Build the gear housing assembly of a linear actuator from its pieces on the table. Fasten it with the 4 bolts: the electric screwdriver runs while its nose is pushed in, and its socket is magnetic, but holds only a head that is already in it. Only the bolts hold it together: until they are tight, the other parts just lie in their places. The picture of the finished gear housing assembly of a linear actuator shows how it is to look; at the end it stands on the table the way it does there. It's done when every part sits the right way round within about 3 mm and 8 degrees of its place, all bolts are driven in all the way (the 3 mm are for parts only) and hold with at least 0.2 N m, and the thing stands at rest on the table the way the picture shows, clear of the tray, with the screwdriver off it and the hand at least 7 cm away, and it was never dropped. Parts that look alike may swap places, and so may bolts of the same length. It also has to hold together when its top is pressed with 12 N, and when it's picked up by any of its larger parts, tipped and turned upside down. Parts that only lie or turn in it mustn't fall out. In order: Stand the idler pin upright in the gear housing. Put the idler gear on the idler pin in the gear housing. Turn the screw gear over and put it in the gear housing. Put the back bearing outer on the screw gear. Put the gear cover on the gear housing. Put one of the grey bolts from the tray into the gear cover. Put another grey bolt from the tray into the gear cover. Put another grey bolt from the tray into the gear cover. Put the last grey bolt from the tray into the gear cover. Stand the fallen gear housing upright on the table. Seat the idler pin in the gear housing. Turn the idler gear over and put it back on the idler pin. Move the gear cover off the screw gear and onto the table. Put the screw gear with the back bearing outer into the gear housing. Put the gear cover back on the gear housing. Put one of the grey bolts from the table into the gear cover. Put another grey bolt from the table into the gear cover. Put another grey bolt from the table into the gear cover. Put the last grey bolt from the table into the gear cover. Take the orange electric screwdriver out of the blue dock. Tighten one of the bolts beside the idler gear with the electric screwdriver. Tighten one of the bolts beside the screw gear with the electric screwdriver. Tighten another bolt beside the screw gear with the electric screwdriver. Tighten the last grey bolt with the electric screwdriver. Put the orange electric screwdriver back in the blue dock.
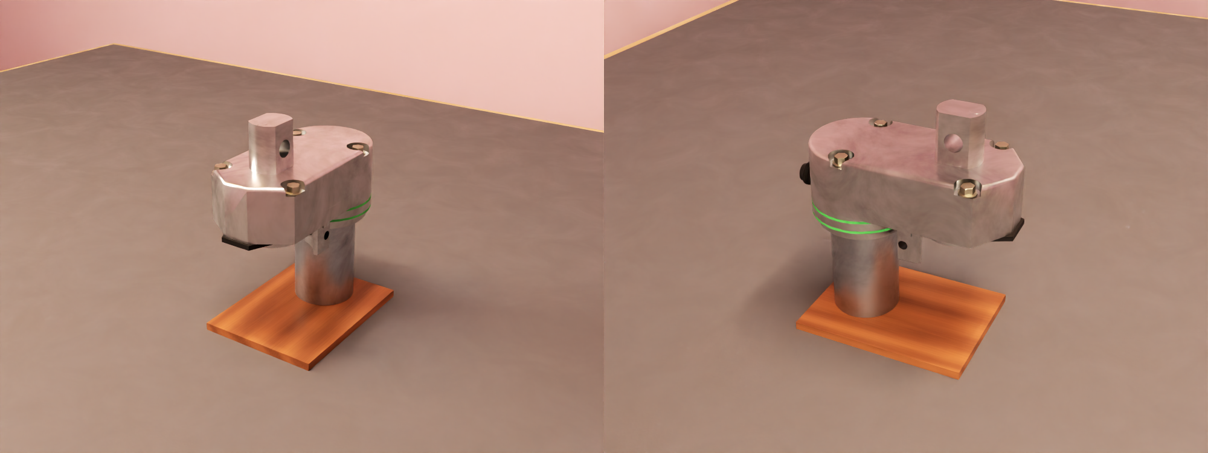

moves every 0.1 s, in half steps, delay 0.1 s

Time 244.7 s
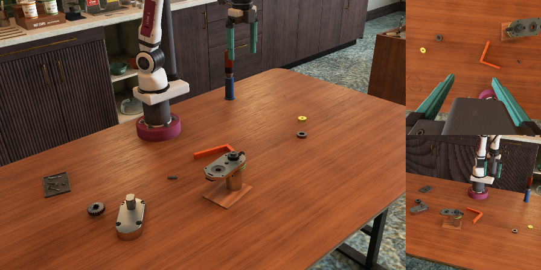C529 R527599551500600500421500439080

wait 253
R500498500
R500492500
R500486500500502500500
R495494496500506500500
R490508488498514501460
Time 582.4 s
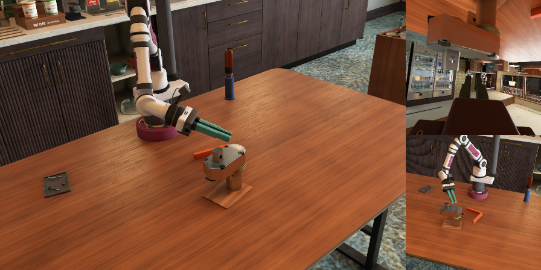C529 R510637489590537477526498597010

R402478505511522529500
R396484504514524529500
R396490504515524528500
R394496505516524530500
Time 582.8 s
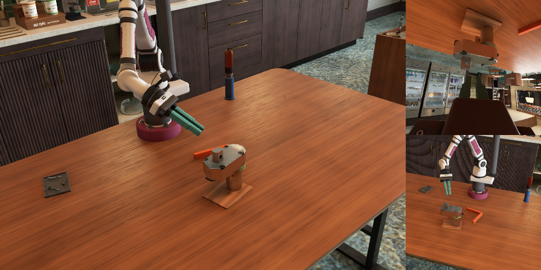C529 R489632491577555467541497591010

R394500508518524529500
R392506509520524528500
R392510509520526528500
R390514510523526528500
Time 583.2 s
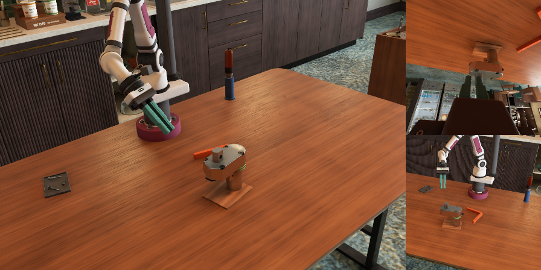C529 R467632493559573464557495582010

R389518511524524527500
R390520512525524525500
R393520513525526525500
R394522512527526523500
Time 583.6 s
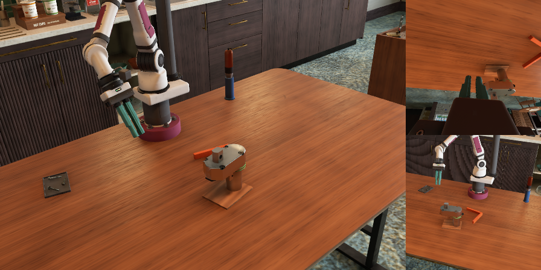C529 R445636496540586469571493570010

R394526512527526521500
R394530515529524520500
R395534516529524520500
R396538515528524518500
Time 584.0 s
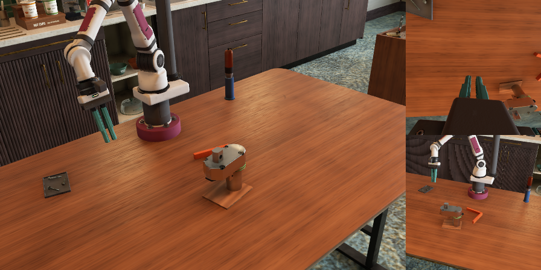C529 R426640498525595479582491557010

R399540516528524515500
R402542517528524515500
R405546517530524514500
R405552517529524512500
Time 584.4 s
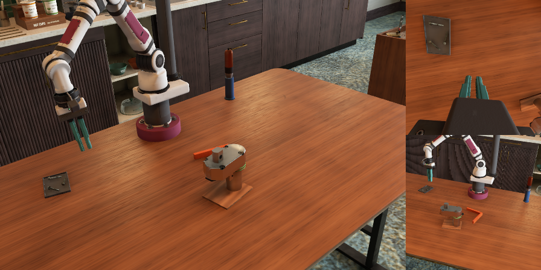C529 R406648502514599496591489540010

R409558517528522511500
R419558513524520508500
R428556510521516508500
R444548509518512505500
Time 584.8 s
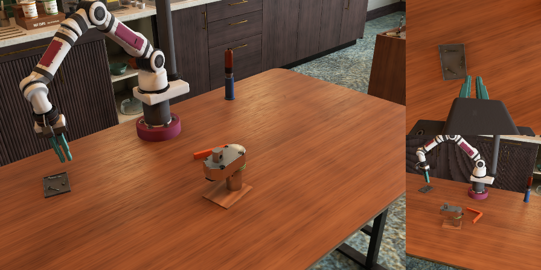C529 R388659505509599514597488523010

R463540509512508504500
R478538507507506503500
R490536504
R497530502
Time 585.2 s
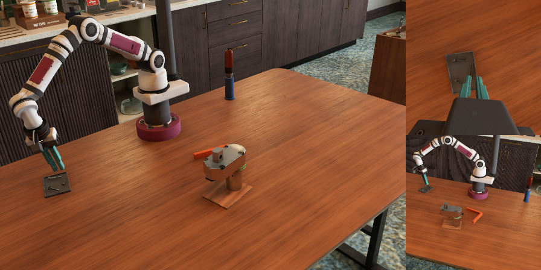C529 R379668507509597523598488515010

R501522502
R501512502
hold
hold
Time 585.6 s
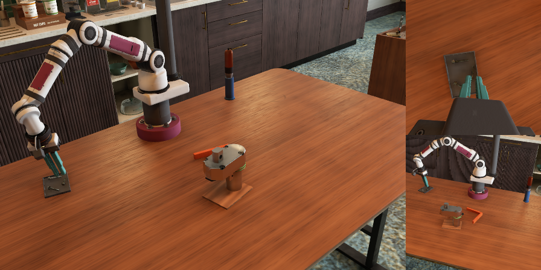C529 R379673507508597523598488515010

hold
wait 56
R500504500501500502500
R501512502500502504500
R500522504500502507500
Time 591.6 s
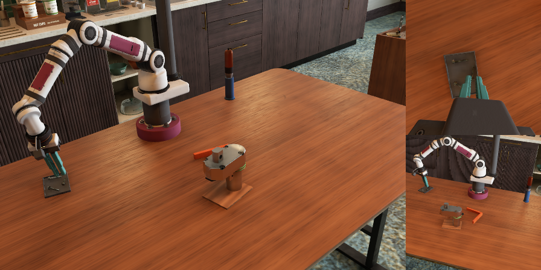C529 R379673507507597523598489514010

R500528504498504508500
R500528504
R500522504
R499516503
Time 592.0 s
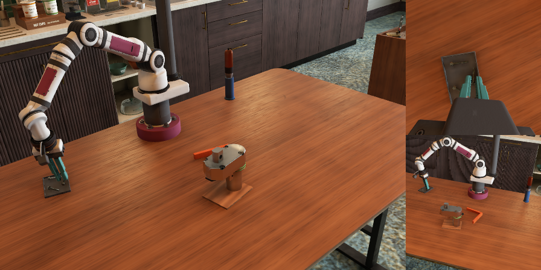C529 R379679508504597523599493512010

R501512502
R500508500
R500506500
hold
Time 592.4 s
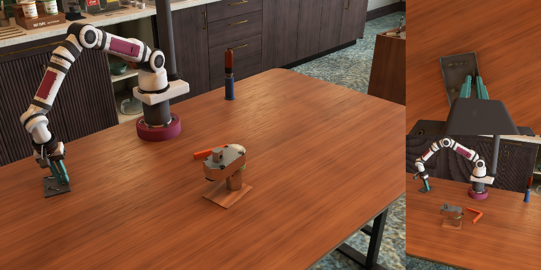C529 R379681509504597523599493512010

R500502500
R500502500500500500491
hold
hold
hold
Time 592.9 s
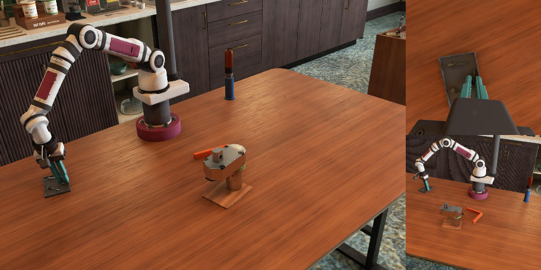C529 R380681509504597523599493512005

hold
hold
hold
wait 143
R500496500
